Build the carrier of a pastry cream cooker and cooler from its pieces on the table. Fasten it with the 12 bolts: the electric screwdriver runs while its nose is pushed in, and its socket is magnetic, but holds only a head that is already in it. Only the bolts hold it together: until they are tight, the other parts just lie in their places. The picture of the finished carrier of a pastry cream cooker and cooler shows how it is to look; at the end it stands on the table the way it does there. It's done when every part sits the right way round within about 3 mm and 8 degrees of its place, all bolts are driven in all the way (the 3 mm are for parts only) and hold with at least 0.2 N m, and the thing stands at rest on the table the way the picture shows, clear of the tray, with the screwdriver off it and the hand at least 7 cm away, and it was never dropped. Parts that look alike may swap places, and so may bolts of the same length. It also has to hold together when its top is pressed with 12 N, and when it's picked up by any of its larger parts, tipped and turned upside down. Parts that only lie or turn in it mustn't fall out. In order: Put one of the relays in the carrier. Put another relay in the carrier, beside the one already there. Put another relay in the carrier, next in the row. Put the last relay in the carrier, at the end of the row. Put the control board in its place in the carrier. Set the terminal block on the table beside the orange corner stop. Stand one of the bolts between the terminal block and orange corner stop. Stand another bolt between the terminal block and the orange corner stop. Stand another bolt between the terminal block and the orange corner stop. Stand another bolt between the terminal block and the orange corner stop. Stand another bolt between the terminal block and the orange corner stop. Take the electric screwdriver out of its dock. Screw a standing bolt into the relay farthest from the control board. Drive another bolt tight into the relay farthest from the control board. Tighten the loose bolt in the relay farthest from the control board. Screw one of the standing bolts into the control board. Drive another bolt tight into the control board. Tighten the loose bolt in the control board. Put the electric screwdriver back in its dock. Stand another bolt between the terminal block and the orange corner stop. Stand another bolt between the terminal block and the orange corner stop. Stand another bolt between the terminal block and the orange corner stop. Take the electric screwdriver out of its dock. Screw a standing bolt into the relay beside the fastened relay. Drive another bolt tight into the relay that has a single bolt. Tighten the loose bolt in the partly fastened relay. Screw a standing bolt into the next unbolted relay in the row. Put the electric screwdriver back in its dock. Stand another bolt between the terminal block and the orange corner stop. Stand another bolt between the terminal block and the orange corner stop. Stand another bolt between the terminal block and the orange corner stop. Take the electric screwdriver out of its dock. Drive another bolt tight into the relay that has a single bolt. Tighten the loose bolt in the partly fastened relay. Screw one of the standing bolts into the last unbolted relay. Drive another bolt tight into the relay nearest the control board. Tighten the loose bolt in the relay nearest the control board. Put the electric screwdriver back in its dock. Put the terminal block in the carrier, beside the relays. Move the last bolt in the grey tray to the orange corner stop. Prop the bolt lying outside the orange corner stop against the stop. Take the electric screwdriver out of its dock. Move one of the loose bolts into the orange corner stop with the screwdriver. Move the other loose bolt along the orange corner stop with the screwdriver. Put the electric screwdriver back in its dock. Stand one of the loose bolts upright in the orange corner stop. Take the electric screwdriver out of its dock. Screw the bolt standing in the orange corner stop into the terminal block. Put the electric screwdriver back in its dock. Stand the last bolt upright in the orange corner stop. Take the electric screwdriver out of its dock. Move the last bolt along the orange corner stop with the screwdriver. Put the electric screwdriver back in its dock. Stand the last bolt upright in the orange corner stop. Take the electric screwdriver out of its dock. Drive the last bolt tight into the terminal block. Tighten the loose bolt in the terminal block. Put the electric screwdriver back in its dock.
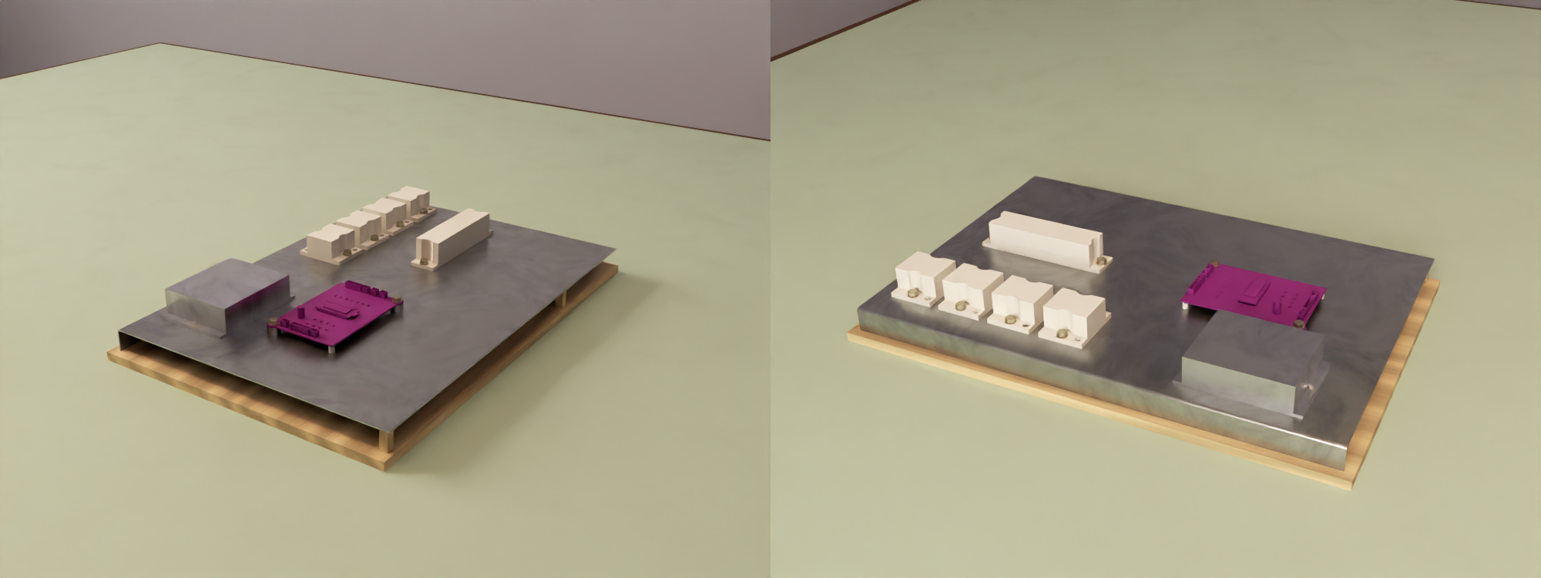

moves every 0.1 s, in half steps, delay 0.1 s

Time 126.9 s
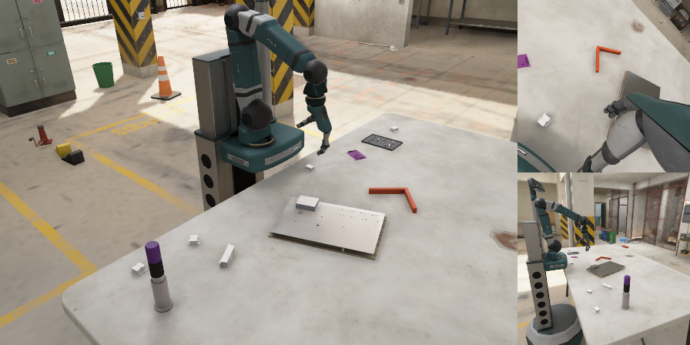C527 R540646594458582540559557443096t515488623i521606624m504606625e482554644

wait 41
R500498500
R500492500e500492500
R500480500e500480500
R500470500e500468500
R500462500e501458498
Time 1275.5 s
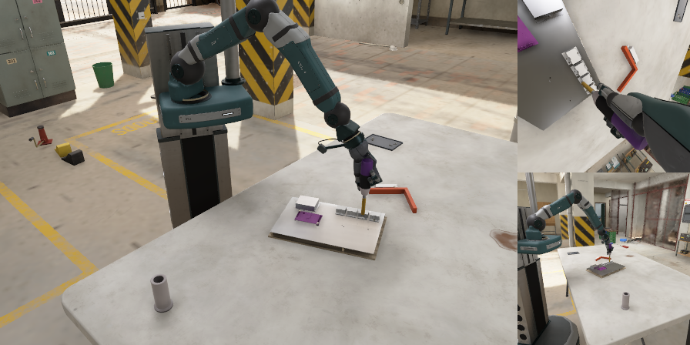C527 R580655524525553419556560557000t571593578i522550586m505541573e503541577

hold
R498502501
R498504501
hold
R500506500i500498494
hold
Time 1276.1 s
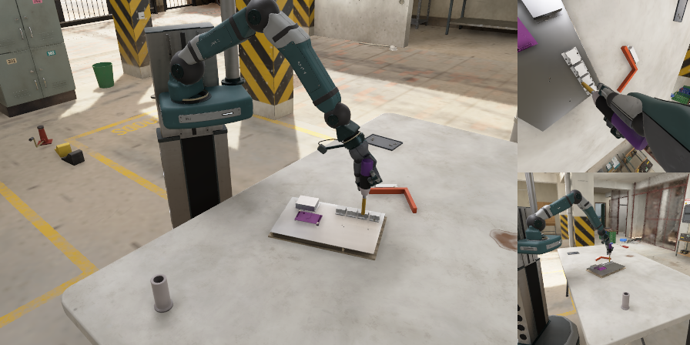C527 R580655524525553419556560557000t571593578i522550585m505541572e503542577

hold
hold
R498502501
hold
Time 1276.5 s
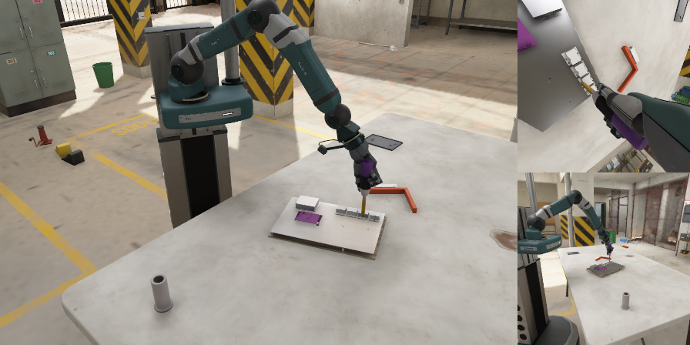C527 R580656524525553419556560557000t571593578i522549585m505541572e503542577

hold
Ri500498494
hold
hold
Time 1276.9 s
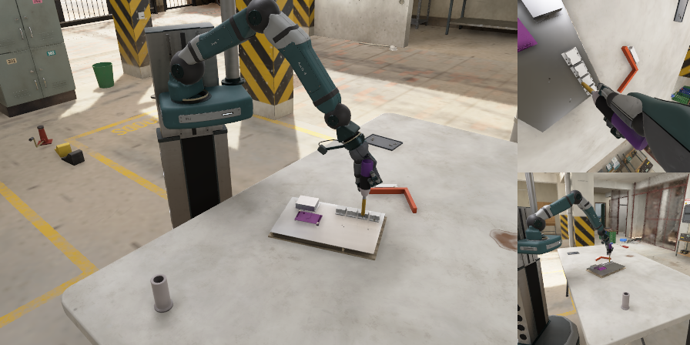C527 R580656524525553419556560557000t571593578i522549585m505541572e503542577

hold
hold
hold
hold
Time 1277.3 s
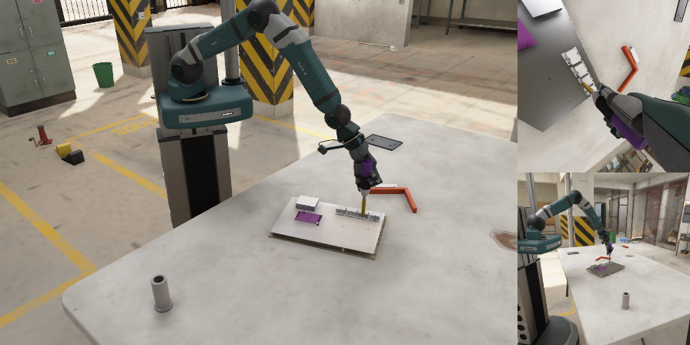C527 R580656524525553419556560557000t571593578i522549585m505541572e503542577

hold
hold
hold
hold
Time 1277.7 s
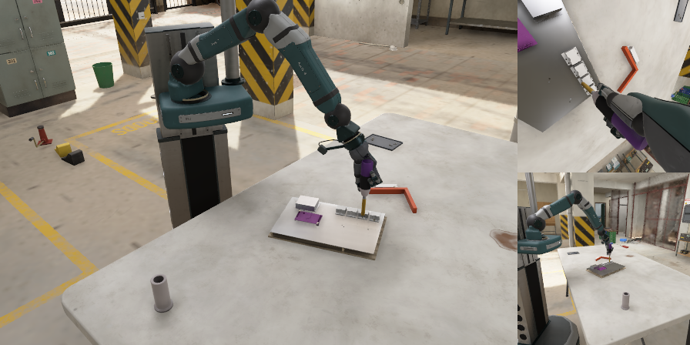C527 R580656524525553419556560557000t571593578i522549585m505541572e503542577

hold
hold
hold
R500500500
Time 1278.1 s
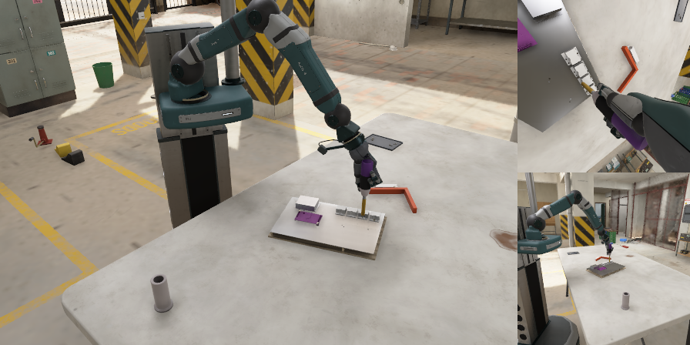C527 R580656524525553419556560557000t571593578i522549585m505541572e503542577

R501496502
hold
R501494502
hold
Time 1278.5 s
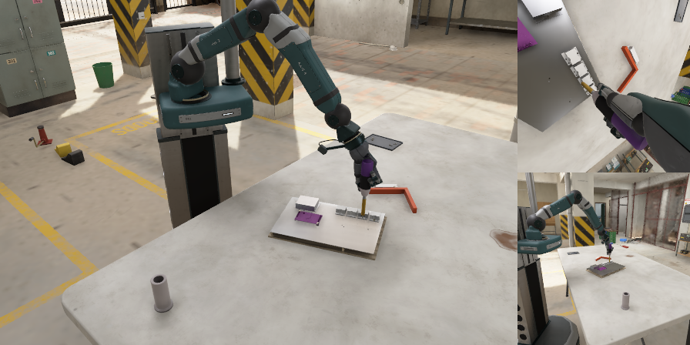C527 R580656524525553419556560557000t571593578i522549585m505541572e503542577

R500496500
hold
hold
R499496503
hold
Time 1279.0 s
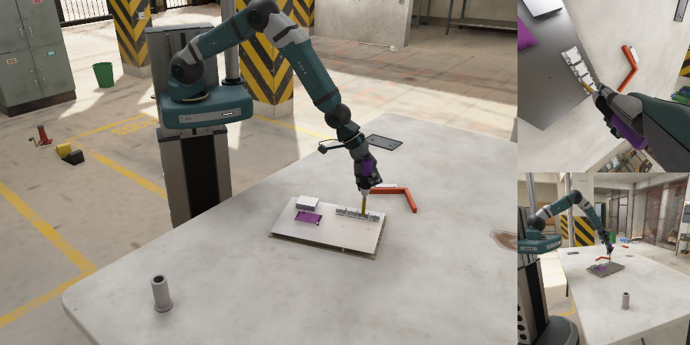C527 R580655523525553419556560557000t571593578i522549585m505541572e503542577

hold
hold
hold
hold
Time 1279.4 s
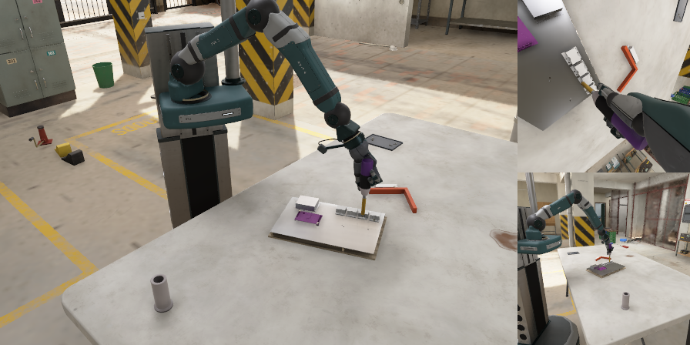C527 R580655523525553419556560557000t571593578i522549585m505541572e503541577

hold
hold
hold
hold
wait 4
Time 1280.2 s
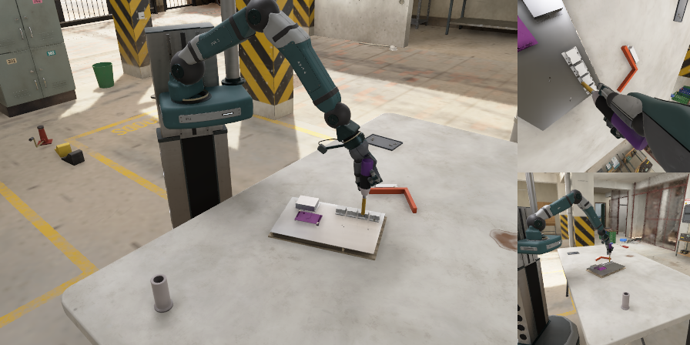C527 R580655523525553419556560557000t571593578i522549585m505541572e503541577

hold
hold
R501500502
hold
R499502503
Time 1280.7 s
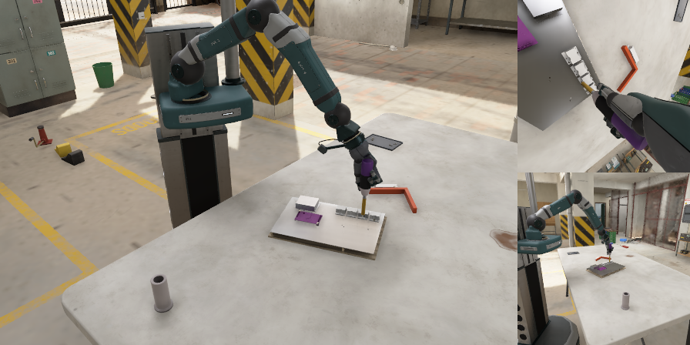C527 R580655523525553419556560557000t571593578i522549585m505541572e503542577

hold
R499500503
R499500503
hold
R499500503
